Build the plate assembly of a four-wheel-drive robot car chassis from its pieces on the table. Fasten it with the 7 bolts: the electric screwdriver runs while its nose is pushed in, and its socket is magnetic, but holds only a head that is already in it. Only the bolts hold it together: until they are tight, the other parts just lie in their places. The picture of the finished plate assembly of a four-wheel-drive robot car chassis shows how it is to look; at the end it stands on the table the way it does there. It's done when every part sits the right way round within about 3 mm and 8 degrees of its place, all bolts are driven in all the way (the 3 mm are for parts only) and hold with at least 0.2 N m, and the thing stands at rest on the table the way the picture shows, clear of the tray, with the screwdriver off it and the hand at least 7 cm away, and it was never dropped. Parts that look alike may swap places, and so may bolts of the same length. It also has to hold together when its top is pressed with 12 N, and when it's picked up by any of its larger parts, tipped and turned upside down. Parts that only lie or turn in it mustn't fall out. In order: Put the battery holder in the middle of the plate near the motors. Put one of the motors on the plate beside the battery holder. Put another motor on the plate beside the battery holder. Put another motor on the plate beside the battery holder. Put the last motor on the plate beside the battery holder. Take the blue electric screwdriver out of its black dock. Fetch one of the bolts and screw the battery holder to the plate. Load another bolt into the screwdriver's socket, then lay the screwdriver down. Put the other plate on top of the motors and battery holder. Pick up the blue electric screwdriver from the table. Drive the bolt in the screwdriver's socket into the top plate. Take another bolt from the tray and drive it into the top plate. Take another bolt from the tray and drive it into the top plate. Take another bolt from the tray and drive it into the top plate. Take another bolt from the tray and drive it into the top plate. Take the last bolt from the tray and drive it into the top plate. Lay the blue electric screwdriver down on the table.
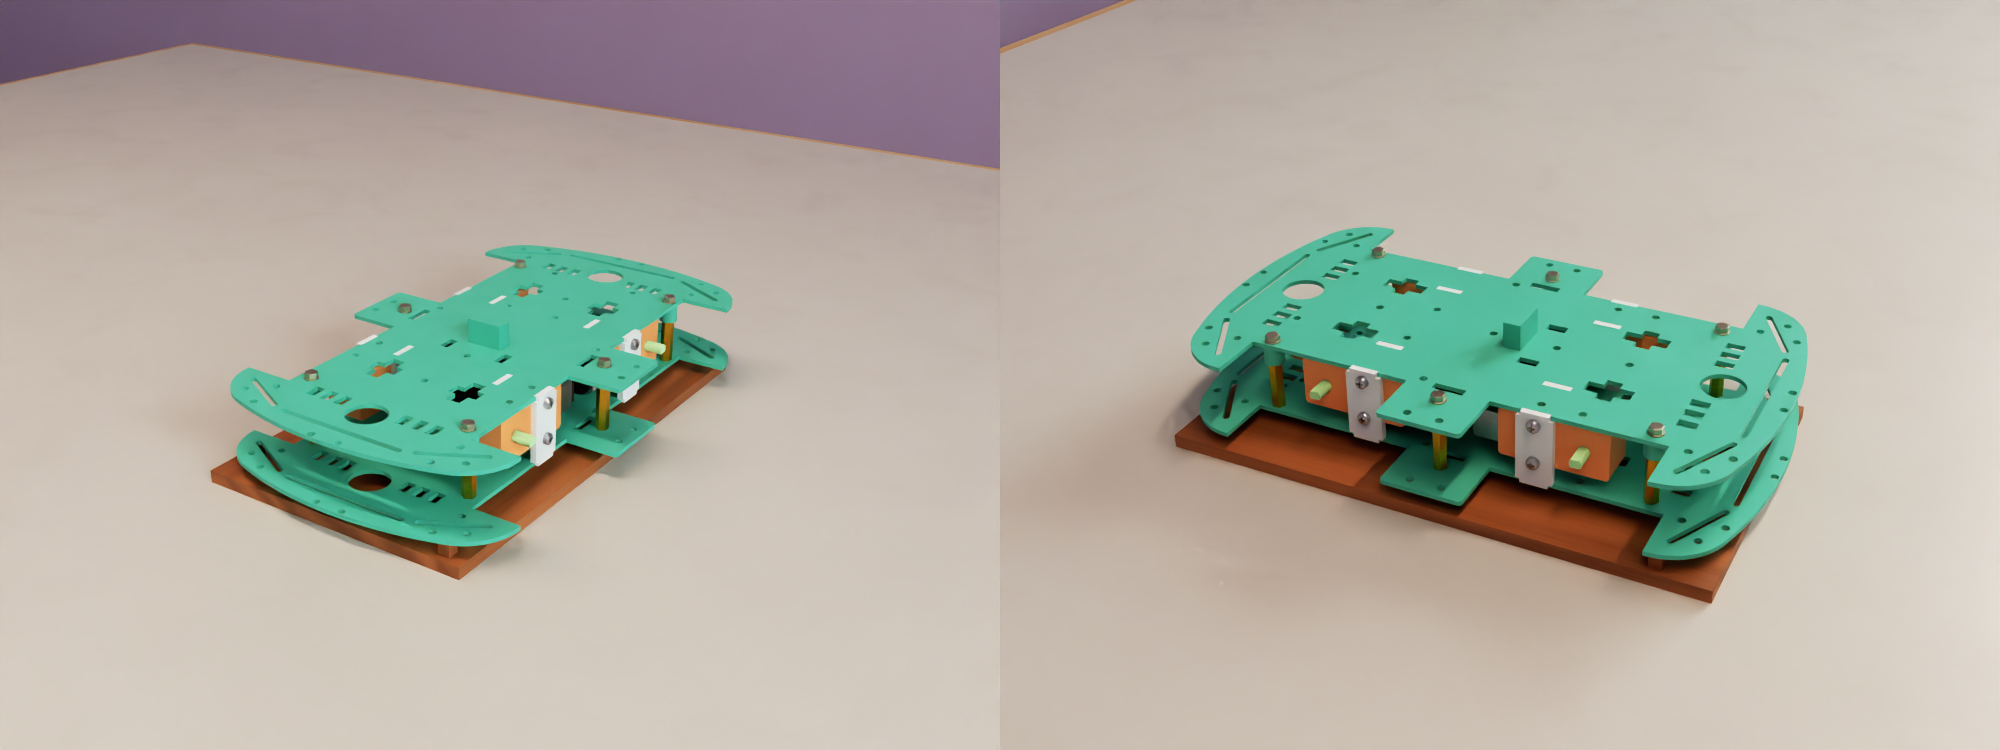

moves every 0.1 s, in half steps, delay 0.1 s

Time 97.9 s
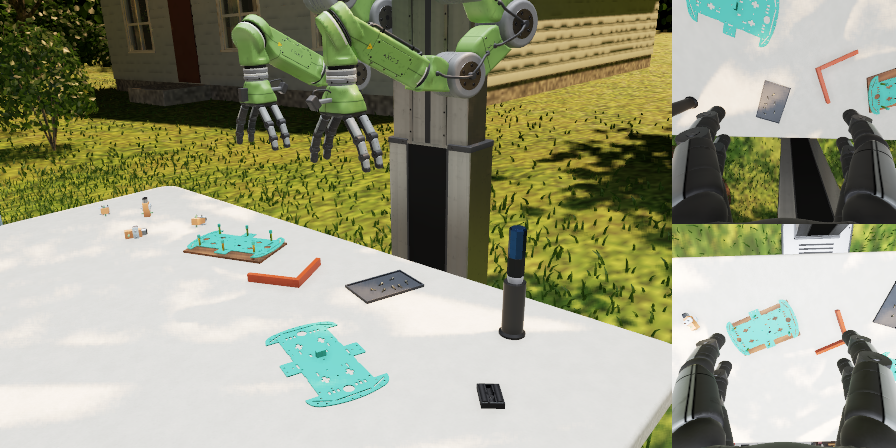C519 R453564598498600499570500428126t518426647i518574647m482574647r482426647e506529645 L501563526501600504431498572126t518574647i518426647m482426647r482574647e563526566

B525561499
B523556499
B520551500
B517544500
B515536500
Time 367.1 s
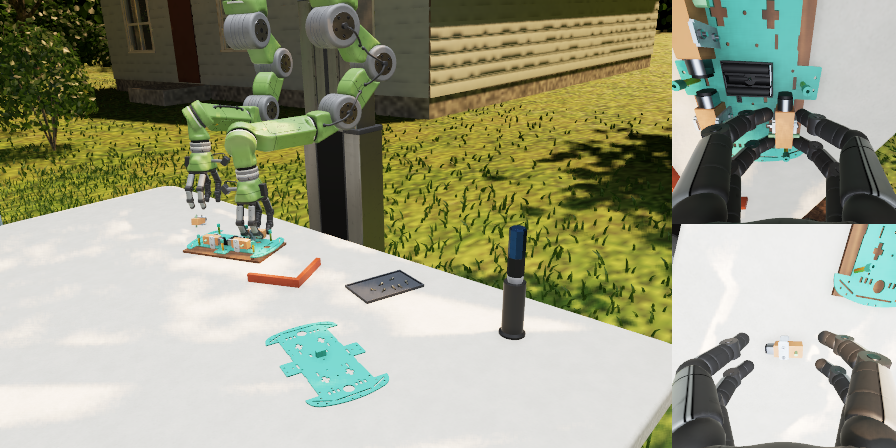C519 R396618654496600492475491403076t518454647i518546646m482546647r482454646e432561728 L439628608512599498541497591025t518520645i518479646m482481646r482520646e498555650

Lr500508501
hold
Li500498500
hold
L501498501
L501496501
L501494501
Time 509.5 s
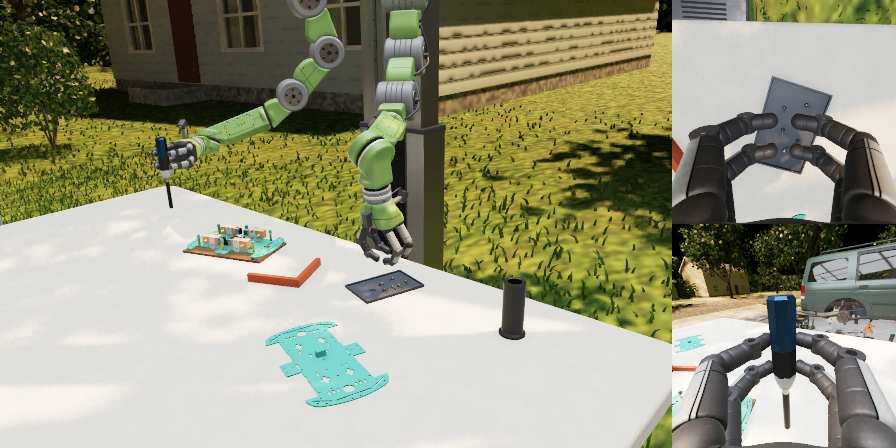C519 R374578633474504403403502526021t518481645i518518644m482519645r482482644e461548708 L522622537511599507568498427012t518514630i518486631m482486630r482514630e534544603

Ri499466482m499464480r499536479
Ri499466482m499464480r499536479
Ri499466482m499464480r499536479
Ri499466482m499464480r499536479
Ri499466482m499464480r499536479
Ri499466482m499464480r499536479
Ri499466482m499464480r499536479
Ri499466482m499464480r499536479
Ri499466482m499464480r499536479
Ri499466482m499464480r499536479
Ri499466482m499464480r499536479
Ri499466482m499464480r499536479
Ri499466482m499464480r499536479
Ri499466482m499464480r499536479
Ri499466482m499464480r499536479
Ri499466482m499464480r499536479
Ri499466482m499464480r499536479
Rt501524488i499466482m499464480r499536479
Ri499466482m499464480r499536479
Ri499466482m499464480r499536479
Ri499466482m499464480r499537479
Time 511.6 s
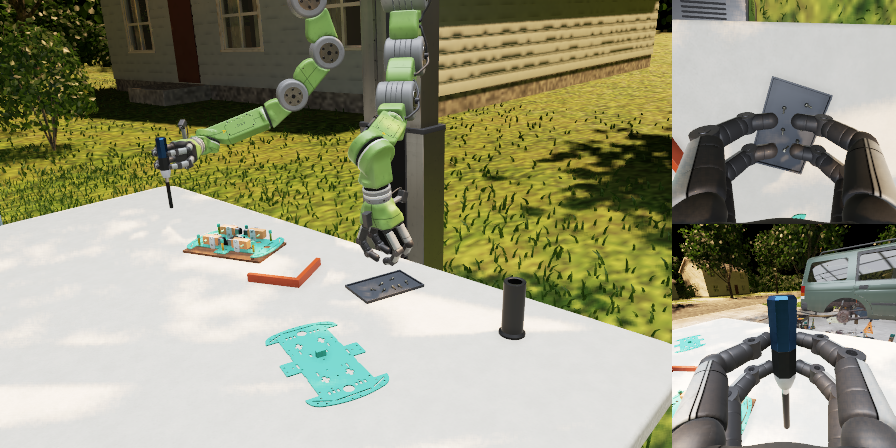C519 R374578633474504403403502526021t519481644i518518644m482518645r482482644e461548708 L522622538511599507568498427012t518514630i518486631m482486630r482514630e534544603

Ri499465482m499464480r499537479
Ri499465482m499464480r499537479
Rt500523489i499465482m499464480r499537479
Ri499465481m499464480r499536479
Ri499465481m499464480r499537479
Ri499465481m499464480r499537479
Ri499465481m499464480r499537479
Ri499465481m499464480r499537479
Ri499465481m499464480r499537479
Ri499465481m499464480r499537479 L504504504
Ri499465481m499464480r499537479 L508512509
Ri499465481m499464480r499537479 L516524515
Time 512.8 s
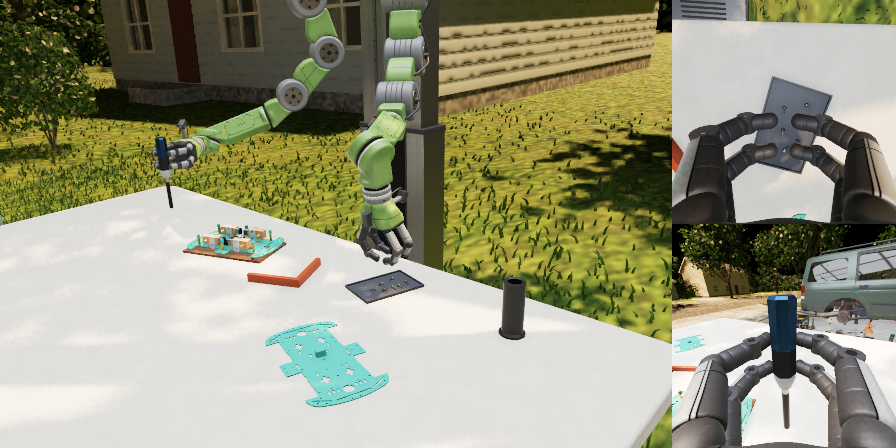C519 R374578633474504403403502526021t519481644i518518645m482519645r482482644e461548708 L522623538511599507568498427012t518514630i518486631m482486630r482514630e534544603

Ri499465481m499464480r499537479 L522534518500498500500
Ri499465481m499464480r499537479 L523542520
Ri499465481m499464480r499537479 L520542519
Ri499465481m499464480r499537479 L513534515
Ri499465481m499464480r499537479 L509528510
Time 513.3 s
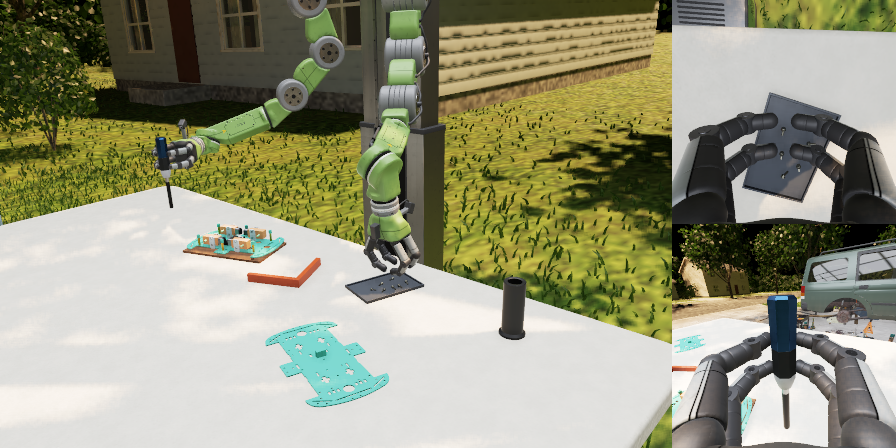C519 R374578633474504403403502526021t519481644i518518645m482519645r482482644e461548708 L526630541511599508569498428012t518514630i518486631m482486630r482514630e536547606

Ri499465481m499464480 L504518504
Ri499465481m499464480 L501514504500500500500
Ri499465481m499464480 L501508504
Ri499465481 L501508504
Lm500499501
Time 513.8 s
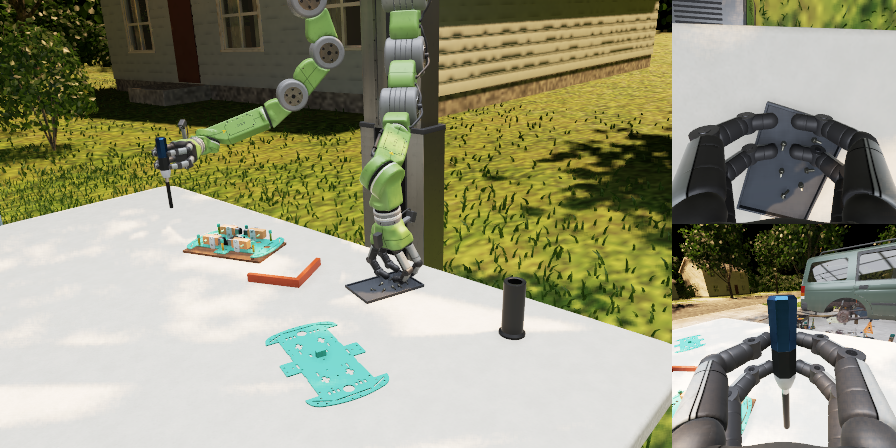C519 R374578633474504403403502526021t519481644i518518645m482519645r482482644e461548708 L528636543511599507569498428012t518514630i518486631m482486630r482514630e537548606

Lt500498501i500502500m500500502r500500502
Lt500498500i500502499m500500501r500499501
Lt500496498i500505497m500504499r500496499
Lt500495497i500508496m500507497r500493497
Lm500507497r500493497
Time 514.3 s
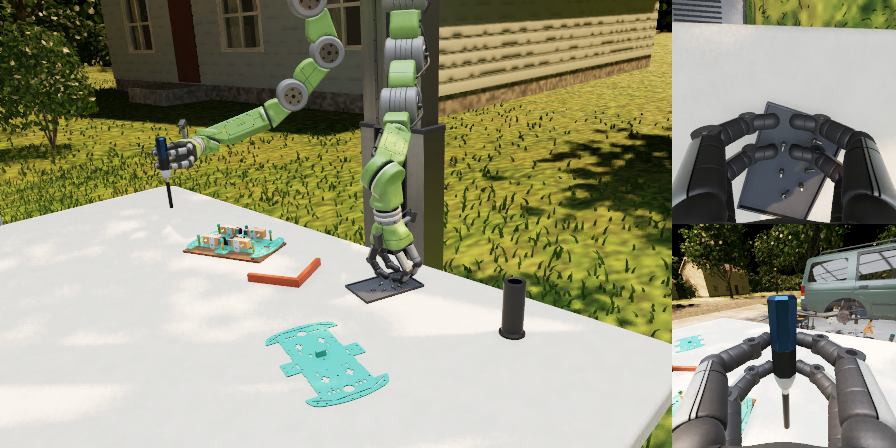C519 R374578633474504403403502526021t519481644i518518645m482519645r482482644e461548708 L528636543511599507569498428008t518512630i518488630m482487629r482513629e537548606

Lt500497499i500505498
Li500503499m500505499
Rt499523489 Li500501500m500503501r500500501
Lt500499501i500500501m500502502r500501502
Lt500498500i500502500m500503500r500499501
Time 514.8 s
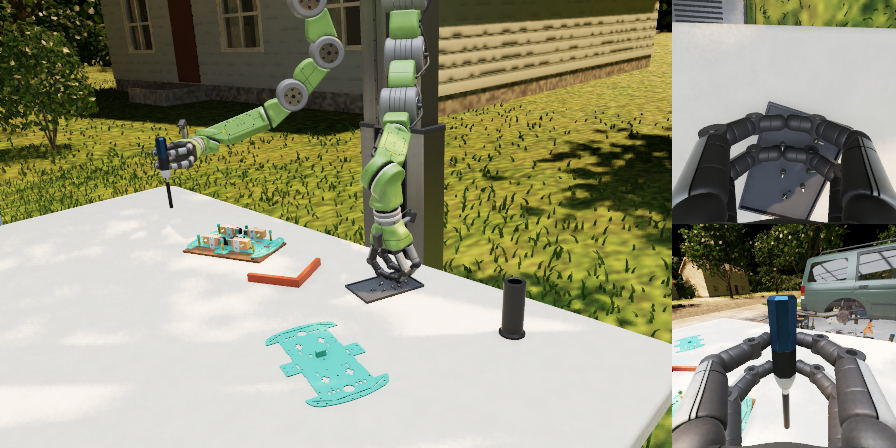C519 R374578633474504403403502526021t519481645i518518645m482519645r482482644e461548708 L527636543510599507569498427000t518508628i518494627m482491627r482507627e537548606

Lt500497499i500503499m500505499r500497499
Rr500536479 Lt500496498i500505498m500506498r500496498
Li500505498m500507498r500496498
Li500505498
Li500505498
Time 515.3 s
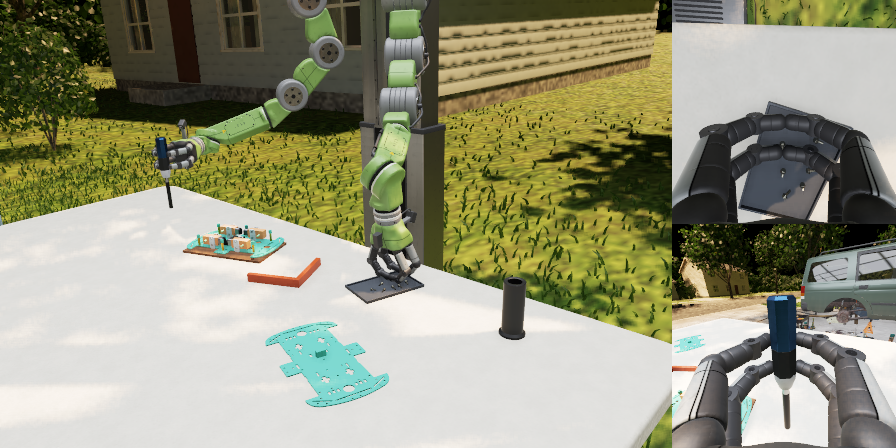C519 R374578633474504403403502526021t518481645i518518645m482519645r482482644e461548708 L527636543510599507569498427000t518507629i518495628m482492628r482506628e537548606

Lt500496498r500495498
hold
hold
Lr500496498
L504500502t500497499i500504498m500506498r500497498
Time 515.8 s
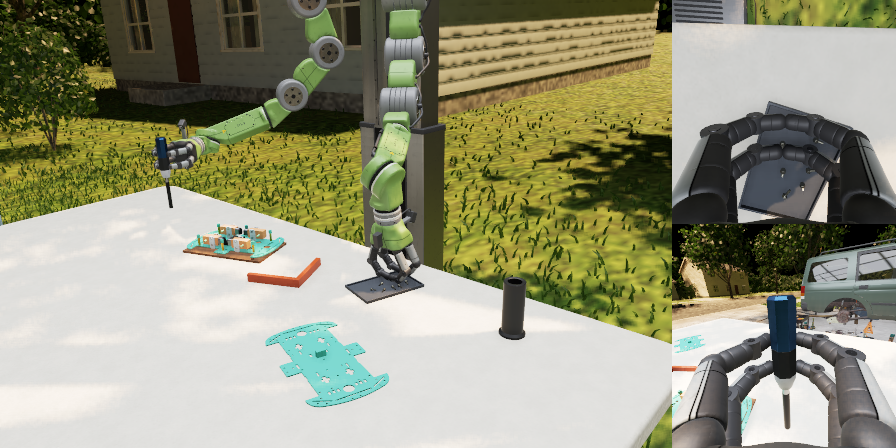C519 R374578633474504403403502526021t518481645i518518645m482519645r482482644e461548708 L527636543510599507569498427000t518506629i518495629m482492629r482506629e537548606

L503492500m500505498
L503488500r500497498
L500486500t500498498m500504498
L501486501i500503498
L501484501
